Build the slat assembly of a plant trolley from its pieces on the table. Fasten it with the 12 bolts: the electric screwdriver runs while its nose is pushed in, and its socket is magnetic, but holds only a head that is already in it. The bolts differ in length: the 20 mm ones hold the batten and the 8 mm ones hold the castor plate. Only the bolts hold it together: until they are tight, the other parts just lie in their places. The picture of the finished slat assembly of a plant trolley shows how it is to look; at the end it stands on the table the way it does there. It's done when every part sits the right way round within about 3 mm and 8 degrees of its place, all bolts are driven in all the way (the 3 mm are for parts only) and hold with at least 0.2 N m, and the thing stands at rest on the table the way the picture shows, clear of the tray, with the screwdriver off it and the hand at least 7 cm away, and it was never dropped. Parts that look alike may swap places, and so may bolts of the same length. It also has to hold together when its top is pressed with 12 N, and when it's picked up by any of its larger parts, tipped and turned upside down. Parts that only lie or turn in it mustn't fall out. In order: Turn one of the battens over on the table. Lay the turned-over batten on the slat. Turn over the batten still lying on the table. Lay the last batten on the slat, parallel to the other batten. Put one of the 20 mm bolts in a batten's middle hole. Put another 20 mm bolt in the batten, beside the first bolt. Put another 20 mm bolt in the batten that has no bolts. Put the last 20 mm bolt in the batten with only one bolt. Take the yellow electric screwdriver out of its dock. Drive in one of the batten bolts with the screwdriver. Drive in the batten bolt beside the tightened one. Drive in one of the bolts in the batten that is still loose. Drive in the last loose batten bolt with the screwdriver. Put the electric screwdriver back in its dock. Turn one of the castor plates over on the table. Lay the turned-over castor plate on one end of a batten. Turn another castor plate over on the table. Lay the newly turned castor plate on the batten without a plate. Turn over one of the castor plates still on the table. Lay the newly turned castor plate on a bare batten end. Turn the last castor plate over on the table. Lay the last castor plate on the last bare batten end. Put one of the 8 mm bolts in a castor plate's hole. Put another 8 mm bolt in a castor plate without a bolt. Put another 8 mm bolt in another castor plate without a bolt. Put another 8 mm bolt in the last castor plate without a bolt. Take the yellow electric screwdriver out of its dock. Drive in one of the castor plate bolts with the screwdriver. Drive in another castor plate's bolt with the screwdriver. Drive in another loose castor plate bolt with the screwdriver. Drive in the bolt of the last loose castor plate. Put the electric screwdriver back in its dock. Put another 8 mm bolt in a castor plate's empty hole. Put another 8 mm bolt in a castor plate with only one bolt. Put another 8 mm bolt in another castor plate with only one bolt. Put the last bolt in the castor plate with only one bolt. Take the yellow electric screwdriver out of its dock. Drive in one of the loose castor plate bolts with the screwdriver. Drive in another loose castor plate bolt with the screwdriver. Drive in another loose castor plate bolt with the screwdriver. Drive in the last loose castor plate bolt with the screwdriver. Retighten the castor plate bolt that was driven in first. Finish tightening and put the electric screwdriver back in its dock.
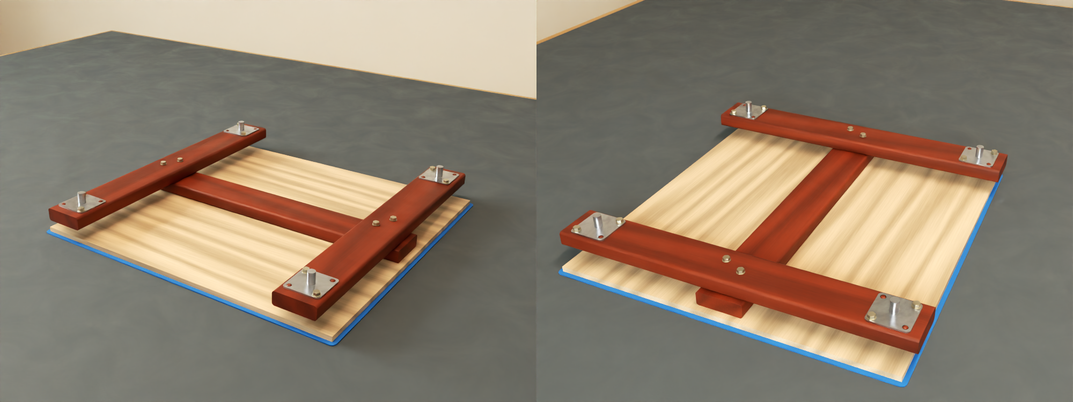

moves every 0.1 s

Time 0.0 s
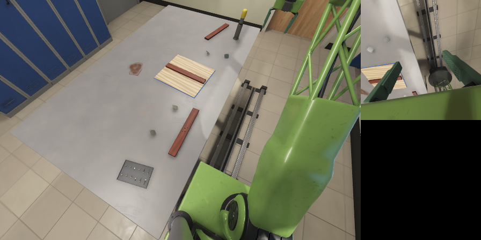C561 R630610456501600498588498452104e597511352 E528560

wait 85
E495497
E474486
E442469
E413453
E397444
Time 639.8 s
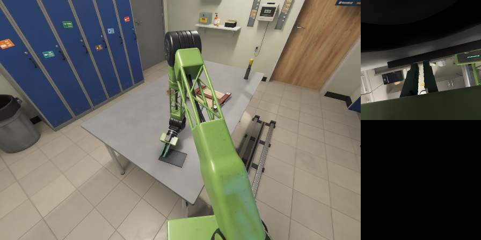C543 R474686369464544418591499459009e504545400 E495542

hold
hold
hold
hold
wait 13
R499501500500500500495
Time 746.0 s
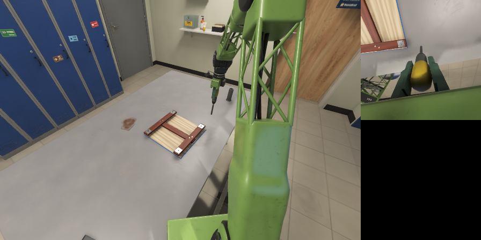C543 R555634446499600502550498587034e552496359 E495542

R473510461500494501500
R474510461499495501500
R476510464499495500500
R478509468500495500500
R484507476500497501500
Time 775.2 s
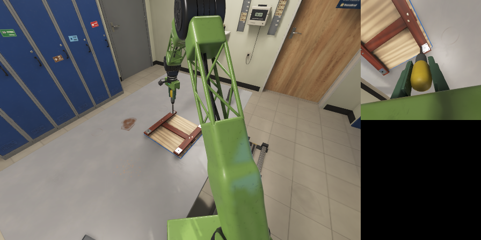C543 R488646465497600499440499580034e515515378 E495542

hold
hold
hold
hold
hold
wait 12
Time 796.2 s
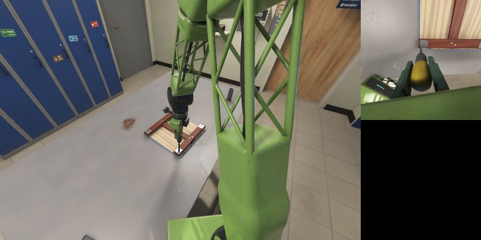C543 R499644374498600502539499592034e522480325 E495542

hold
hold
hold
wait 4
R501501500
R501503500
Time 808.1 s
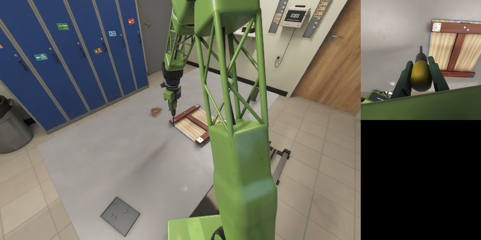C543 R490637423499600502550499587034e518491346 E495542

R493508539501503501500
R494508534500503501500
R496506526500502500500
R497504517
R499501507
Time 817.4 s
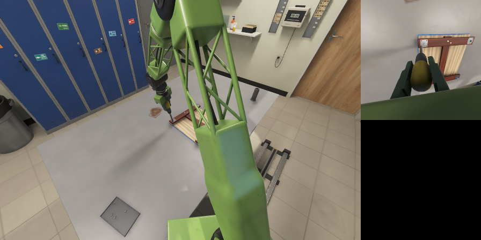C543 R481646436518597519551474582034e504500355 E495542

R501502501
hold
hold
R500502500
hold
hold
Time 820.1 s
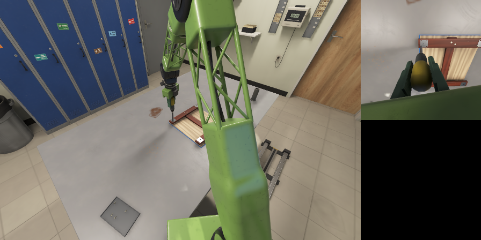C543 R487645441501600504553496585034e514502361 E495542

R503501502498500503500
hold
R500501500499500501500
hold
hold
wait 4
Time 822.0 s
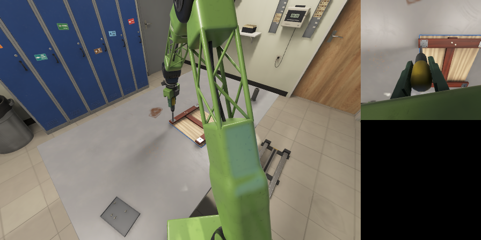C543 R488645442499600503553498585034e515502362 E495542

hold
hold
hold
hold
R499503499
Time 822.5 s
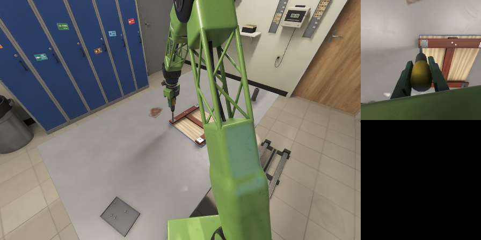C543 R488645442499600503553498585034e515502363 E495542

hold
hold
hold
hold
R499503500
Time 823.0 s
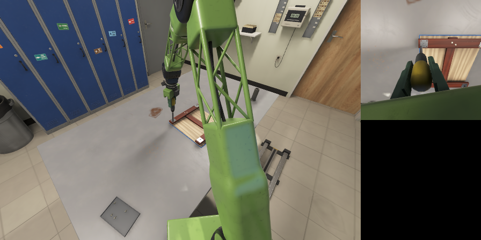C543 R488645441499600503553498585034e515502363 E495542

hold
hold
R500503499
hold
hold
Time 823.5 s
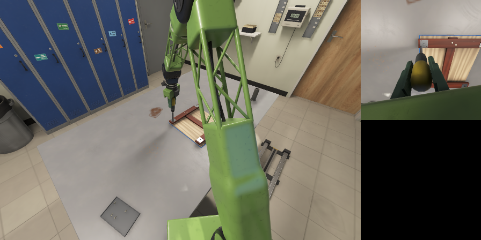C543 R488646442499600503553498585034e515502363 E495542

R499503499
hold
hold
hold
hold
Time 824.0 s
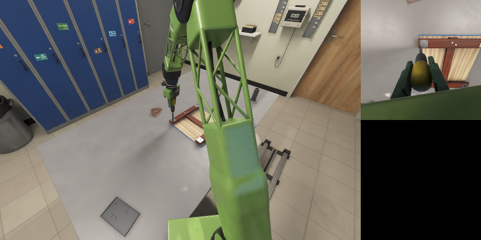C543 R488646442499600503553498585034e515502363 E495542

hold
hold
hold
R500503499
hold
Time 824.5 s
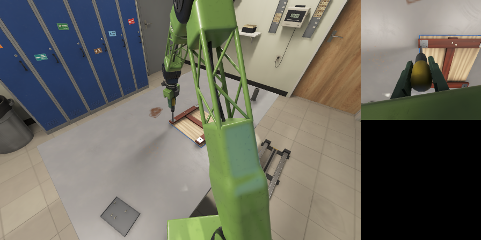C543 R488646442499600503553498585034e515502363 E495542

R499503499
hold
R499504499
hold
hold
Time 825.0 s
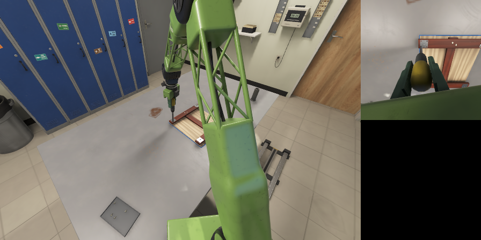C543 R488646442499600503553498585034e515503363 E495542

hold
hold
hold
hold
hold
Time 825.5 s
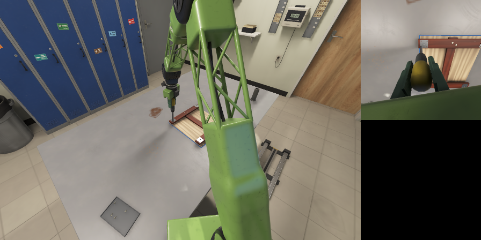C543 R488646442499600503553498585034e515503363 E495542

hold
hold
hold
hold
hold
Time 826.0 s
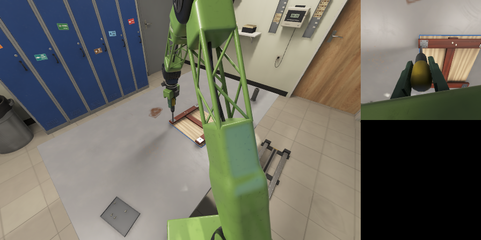C543 R488646442499600503553498585034e515503363 E495542

hold
hold
hold
hold
hold
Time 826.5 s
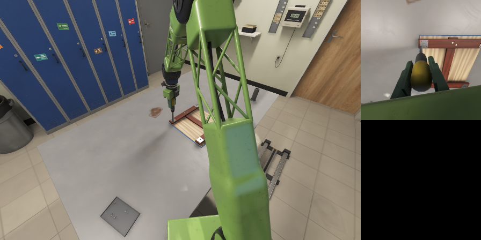C543 R488646442499600503553498585034e515503363 E495542

hold
hold
hold
hold
hold
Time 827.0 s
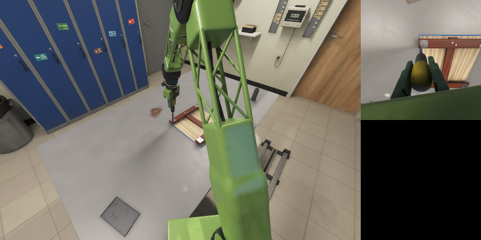C543 R488646442499600503553498585034e515503363 E495542

hold
hold
hold
hold
hold
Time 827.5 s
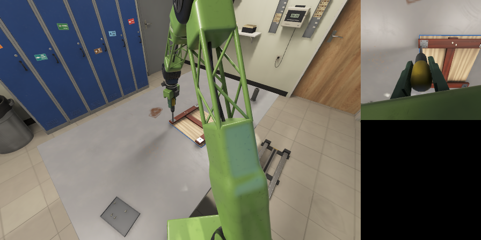C543 R488646442499600503553498585034e515503363 E495542

hold
hold
hold
hold
hold
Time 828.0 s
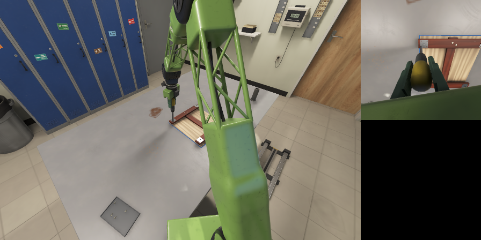C543 R488646442499600503553498585034e515503363 E495542

hold
hold
hold
hold
hold
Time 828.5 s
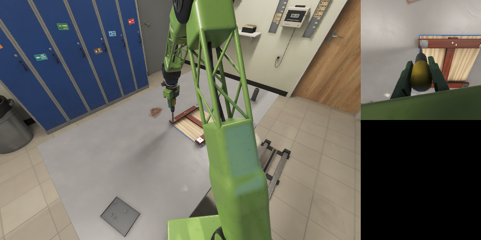C543 R488646442499600503553498585034e515503363 E495542

hold
hold
hold
hold
hold
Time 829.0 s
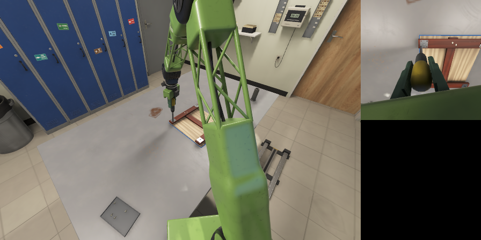C543 R488646442499600503553498585034e515503363 E495542

hold
hold
hold
hold
hold
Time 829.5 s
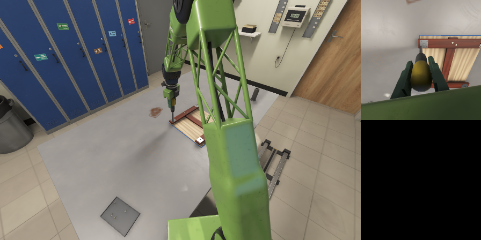C543 R488646442499600503553498585034e515503363 E495542

hold
hold
R500500499
R500498499
R499496499
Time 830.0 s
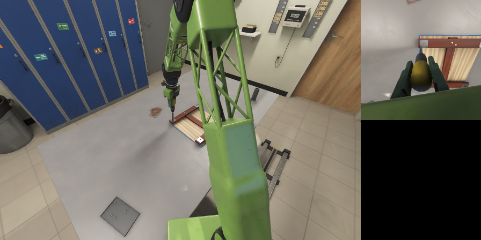C543 R488645442499600503553498585034e515502363 E495542

R499495499
R499487499
R500479498
R500479500
R499481501
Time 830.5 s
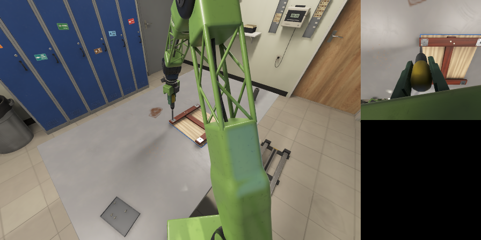C543 R488638441499600502553499585034e516499359 E495542

R500488501
R500495500
R500500500
hold
hold
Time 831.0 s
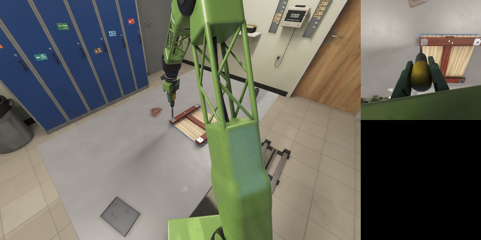C543 R487635441499600502553499585034e517498358 E495542

B502498496
B509490483
B520479466
B530470451
B535466443
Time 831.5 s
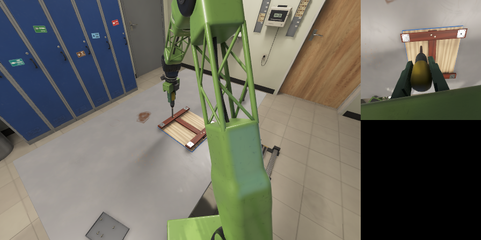C543 R488635441499600502553499585034e517498357 E495542

B535468443
B531474451
B523483465
B511493483
hold
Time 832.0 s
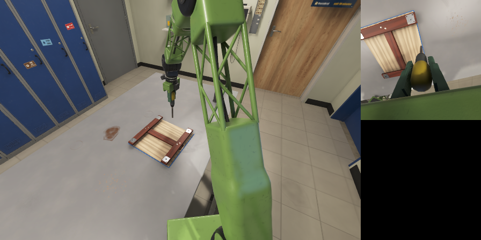C543 R487635441498600502553499585034e517498358 E495542

hold
hold
hold
hold
hold
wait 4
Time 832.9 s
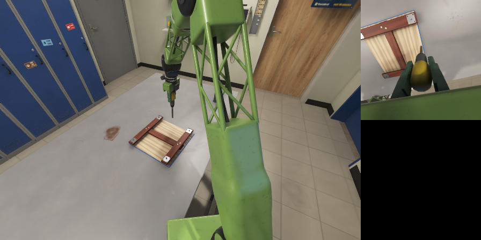C543 R487635441499600502553499585034e517498358 E495542

hold
R505498505500501500500
R512497511500502500500
R522496518500503500500
R529494524500504500500
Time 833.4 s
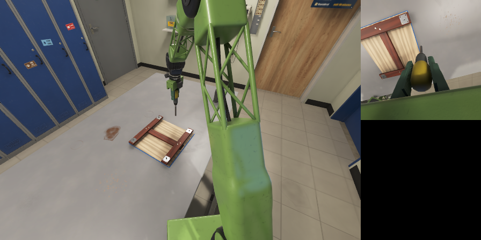C543 R495634447499600502556499583034e520499360 E495542

R534493528500504500500
R536492529500504500500
R537492530501505500500
R537493530501505500500
R536493531500505499500
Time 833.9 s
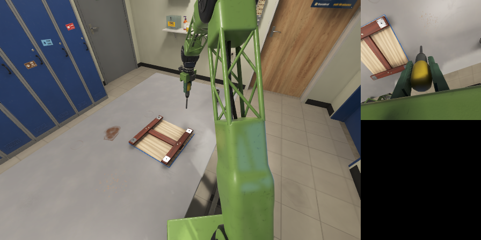C543 R515630464499600502563499577034e530503368 E495542

R535492532500505499500
R534492531500505500500
R535492530500505500500
R535492530501505500500
R535493530501505500500
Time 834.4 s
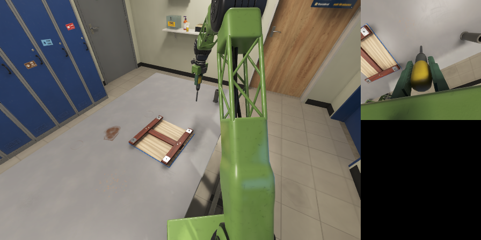C543 R534626481499600502571499571034e541510377 E495542

R536492529500505500500
R535492530500505500500
R535492531500505500500
R535492531501505499500
R535493530501505499500
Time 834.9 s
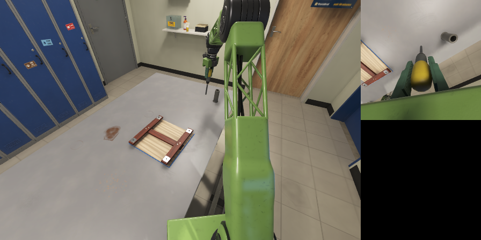C543 R552622497499600502576499564034e551520388 E495542

R536492529500505500500
R537492530500505500500
R537493532500505500500
R534493530501505500500
R531494527501504500500
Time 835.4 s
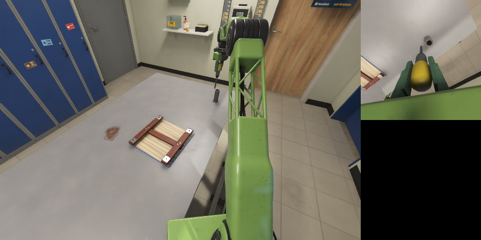C543 R572618514499600502582499557034e562536400 E495542

R522494519500503500500
R515497513500502499500
R508498507
R503498502
hold
hold
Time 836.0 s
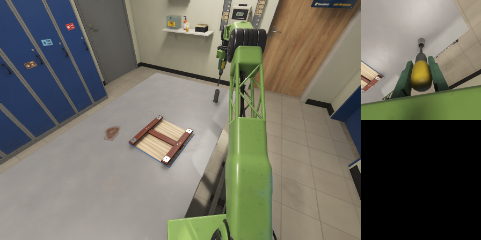C543 R579616520500600502584499554034e566544405 E495542

hold
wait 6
R500504499
R501512499
R502518498
R502521498
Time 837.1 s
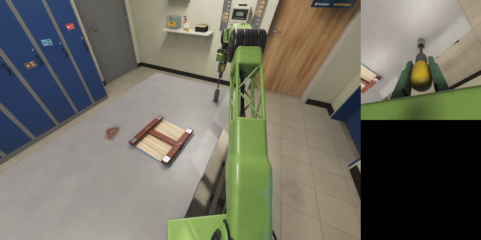C543 R580622520500600502584499554034e566544405 E495542

R501523498
R500527499
R500530500
R501531501
R501529500
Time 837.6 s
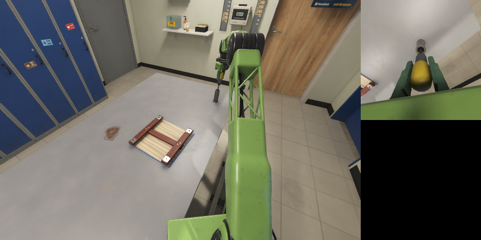C543 R580639520500600502584499554034e567548408 E495542

R500525500
R500521500
R500519500
R500514499
R499509500
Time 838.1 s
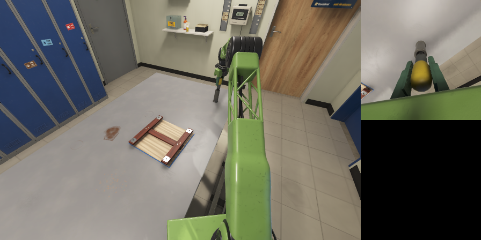C543 R580649520500600502584499554034e567552410 E495542

R499506500
R500505499
R500503499
hold
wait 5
R501501500
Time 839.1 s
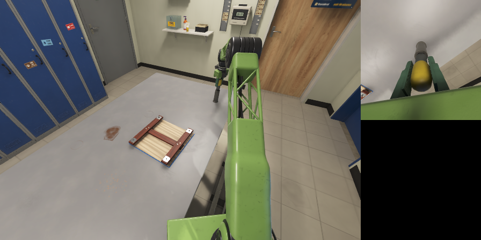C543 R580652520500600503584499554034e567552410 E495542

hold
hold
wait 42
R501499499
R501498500
hold
